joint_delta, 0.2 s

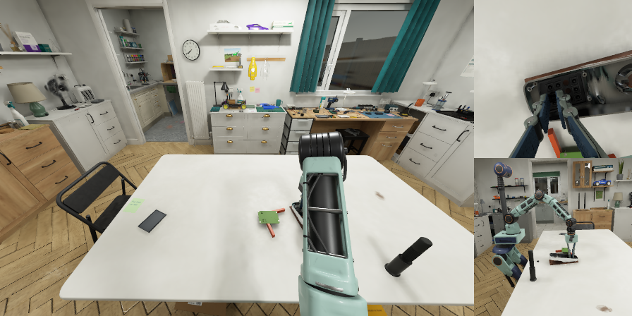R joints 8 53 -20 81 21 49 44, 580 -207 50, 0 0 -100, -98 -20 0, 15. Torso joints 328. Base. Head 1 33. Camera 9 136 725, 84 1 -54, 1 -100 0

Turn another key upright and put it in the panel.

R505504504494503503497495 B500500500 E500500
